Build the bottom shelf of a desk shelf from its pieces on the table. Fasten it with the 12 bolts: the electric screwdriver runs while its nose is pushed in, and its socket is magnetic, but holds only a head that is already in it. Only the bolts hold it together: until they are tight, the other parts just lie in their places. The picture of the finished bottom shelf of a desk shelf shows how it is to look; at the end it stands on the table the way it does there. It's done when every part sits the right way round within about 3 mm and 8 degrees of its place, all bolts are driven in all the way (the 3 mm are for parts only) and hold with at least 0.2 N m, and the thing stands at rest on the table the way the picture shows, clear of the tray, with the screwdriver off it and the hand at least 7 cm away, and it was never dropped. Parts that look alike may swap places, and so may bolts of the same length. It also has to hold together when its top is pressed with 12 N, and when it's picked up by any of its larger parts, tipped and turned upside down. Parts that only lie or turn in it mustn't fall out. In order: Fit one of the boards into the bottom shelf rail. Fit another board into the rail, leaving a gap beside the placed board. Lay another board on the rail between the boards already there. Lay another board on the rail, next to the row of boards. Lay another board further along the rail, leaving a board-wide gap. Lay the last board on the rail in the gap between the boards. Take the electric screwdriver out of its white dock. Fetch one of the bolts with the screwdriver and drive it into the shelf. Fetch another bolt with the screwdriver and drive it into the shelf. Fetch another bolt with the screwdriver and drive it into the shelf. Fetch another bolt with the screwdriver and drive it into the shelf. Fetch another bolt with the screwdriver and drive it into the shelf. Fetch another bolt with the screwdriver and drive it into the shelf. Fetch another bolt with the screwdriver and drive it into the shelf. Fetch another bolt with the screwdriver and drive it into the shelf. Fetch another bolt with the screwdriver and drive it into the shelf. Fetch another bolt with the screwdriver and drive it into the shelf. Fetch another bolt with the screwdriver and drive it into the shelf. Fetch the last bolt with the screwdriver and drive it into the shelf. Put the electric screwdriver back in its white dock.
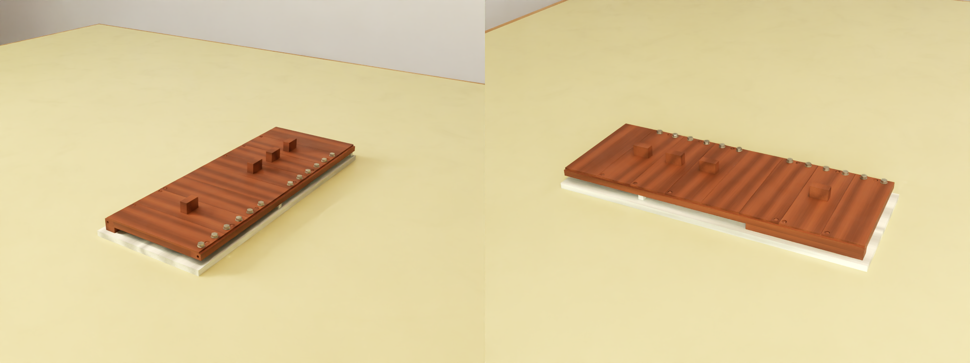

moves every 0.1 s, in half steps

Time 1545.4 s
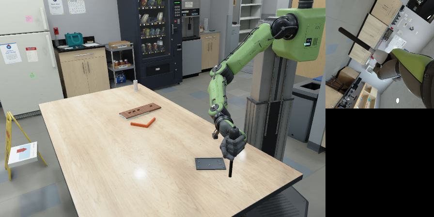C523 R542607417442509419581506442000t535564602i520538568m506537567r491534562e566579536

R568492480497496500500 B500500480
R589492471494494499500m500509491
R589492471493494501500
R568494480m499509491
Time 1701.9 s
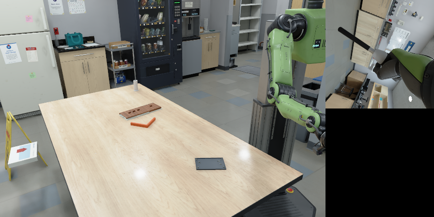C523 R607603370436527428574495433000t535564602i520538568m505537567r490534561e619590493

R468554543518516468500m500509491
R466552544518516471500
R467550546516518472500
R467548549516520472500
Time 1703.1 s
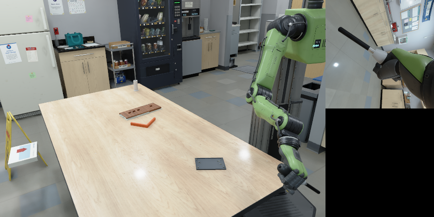C523 R584636405445581478525490404000t535564602i520538568m506537567r490534561e603598511

R469536562512530480500m500509491
R471534561511532481500
R471532561512532483500
R471530561511534484500
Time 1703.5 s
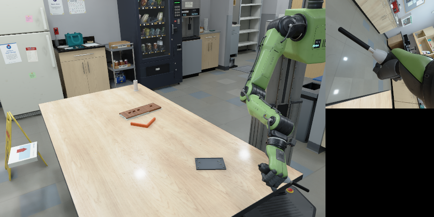C523 R578644419452588497500496400000t535564602i520538568m506537567r490534561e598598517

R472528562509534485500
R474528564510534487500m499509491r500510493
R474526564509534488500
R474528564507536489500
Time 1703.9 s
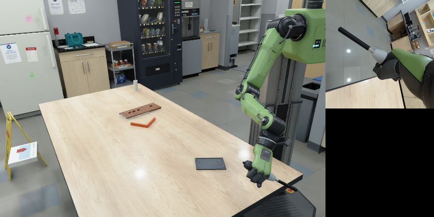C523 R572650433461591512475503403000t535564602i520538568m505537567r491534561e594598523

R474526564507536492500
R475524562507536492500
R478524566505536494500
R476524567506538495500i501506490
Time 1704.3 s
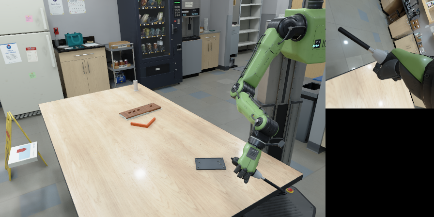C523 R567656447471592525451508413000t535564602i520538568m505537567r491534561e590598528

R474522568506538498500m500509490
R474522568504536499500r499509492
R477522571504536499500
R478522570504538502500
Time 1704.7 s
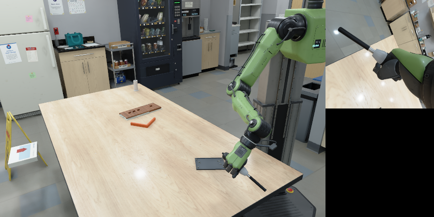C523 R562661462479591535429511430000t535564602i520538568m505537567r491534561e587598534

R480520572504538502500
R481520573504536505500r499510493
R481518573502536506500
R482518575503536508500
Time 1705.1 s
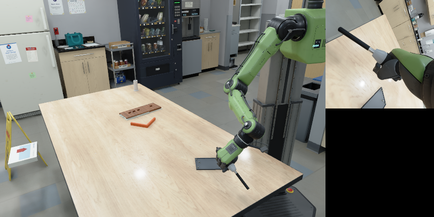C523 R558665478486590542413509452000t535564602i520538568m505537567r491534561e585597540

R483518576503536508500
R485518578503536510500
R485516582504536512500
R487516584503536513500
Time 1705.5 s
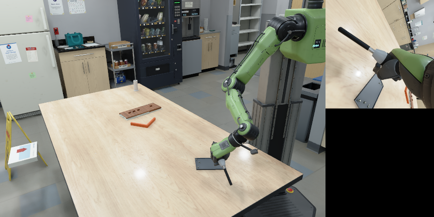C523 R555669495491588547403502477000t535564602i520538568m505537567r491534561e584597546

R489518587504534515500
R489518590504534515500
R491516593505534516500
R494516596505532516500r498509492
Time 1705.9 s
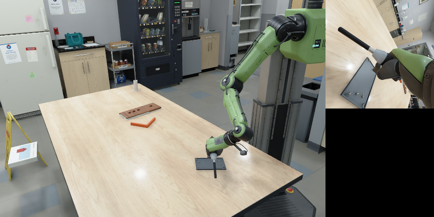C523 R553673514493585551400491501000t535564602i520538568m505537567r491534561e583597553

R496516599506530518500
R497514601506530518500m501509490
R502514600508528519500
R504512596506526518500r499510493
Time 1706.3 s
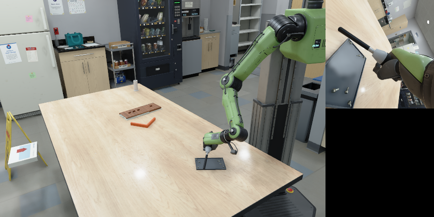C523 R552677535493582557405477521000t535564602i520538568m506537567r490534561e585597561

R504508580505520516500
R504506558504514512500
R503502530502508506500m500509490
R502500509r500510493
